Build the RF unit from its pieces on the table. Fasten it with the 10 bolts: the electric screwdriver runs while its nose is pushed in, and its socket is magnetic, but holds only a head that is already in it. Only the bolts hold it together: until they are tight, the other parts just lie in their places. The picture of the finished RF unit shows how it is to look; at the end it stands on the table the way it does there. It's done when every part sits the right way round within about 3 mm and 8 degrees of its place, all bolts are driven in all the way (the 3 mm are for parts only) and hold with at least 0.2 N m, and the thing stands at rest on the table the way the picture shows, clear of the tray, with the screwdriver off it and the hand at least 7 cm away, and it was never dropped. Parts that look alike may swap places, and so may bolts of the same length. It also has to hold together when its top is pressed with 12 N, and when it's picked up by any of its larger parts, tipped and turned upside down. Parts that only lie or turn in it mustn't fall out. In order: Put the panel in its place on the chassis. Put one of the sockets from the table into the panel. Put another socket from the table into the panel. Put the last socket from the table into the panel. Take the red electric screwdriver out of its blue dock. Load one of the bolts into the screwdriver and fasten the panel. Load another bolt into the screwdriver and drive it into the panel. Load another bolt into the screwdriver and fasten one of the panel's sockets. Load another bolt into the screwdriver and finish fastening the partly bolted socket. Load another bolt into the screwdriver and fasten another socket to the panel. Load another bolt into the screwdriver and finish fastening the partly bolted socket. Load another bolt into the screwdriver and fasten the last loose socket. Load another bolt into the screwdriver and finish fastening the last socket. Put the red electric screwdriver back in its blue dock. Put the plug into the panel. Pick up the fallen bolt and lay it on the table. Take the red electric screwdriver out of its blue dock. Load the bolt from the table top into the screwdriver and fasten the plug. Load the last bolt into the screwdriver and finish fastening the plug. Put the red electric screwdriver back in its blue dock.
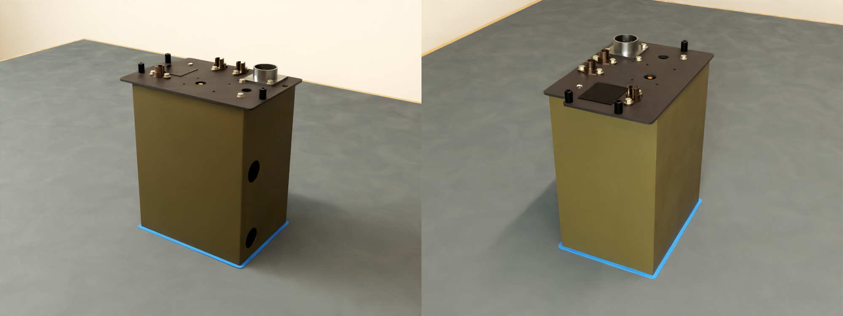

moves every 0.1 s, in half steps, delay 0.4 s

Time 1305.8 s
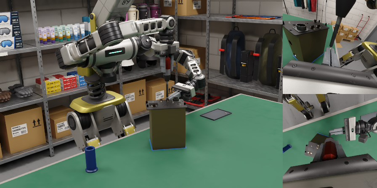C516 R525582630500600499581500559033e468531587 L525617630421524443441500581002e560587732

R500502498
hold
R502502500500502502500
R502502502
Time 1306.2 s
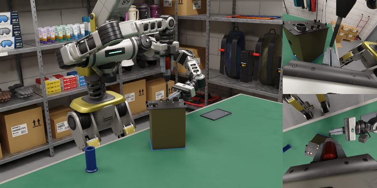C516 R525582630500600499581500559033e467531587 L525617630421524443441500581002e560587732

R502502502500500500500
hold
R498502500e496494500
hold
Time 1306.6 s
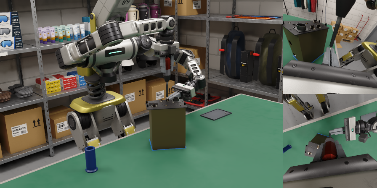C516 R525582630500600500581501558033e468532587 L525617630421524443441500581002e560587732

hold
R500502500
hold
hold
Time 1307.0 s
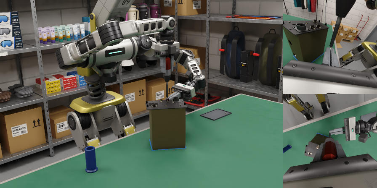C516 R525582630500600500581500558033e468531587 L525617630421524443441500581002e560588732

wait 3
R500500502
R500498502
hold
R500500500
hold
R502500500
R500500502
